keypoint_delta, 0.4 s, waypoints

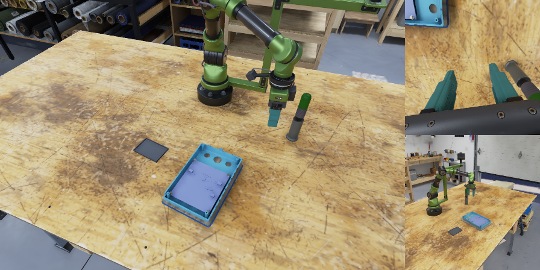R 220 524 592, 2 100 -2, 26 1 97, 54. Camera 1481, -1 72 70, 100 2 0

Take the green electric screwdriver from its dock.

R571479536493497496435497500
